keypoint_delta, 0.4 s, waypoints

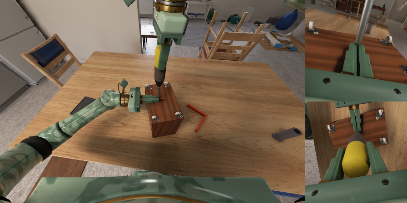R 23 178 283, -10 100 -1, -13 0 99, 37. L 17 370 284, 100 3 5, 5 0 -100, 2. Base. Head 0 54. Camera 563, 0 81 59, 100 0 0

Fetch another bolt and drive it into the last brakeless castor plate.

R501499501495499537505499463 L500502500500498495500499504 E500499
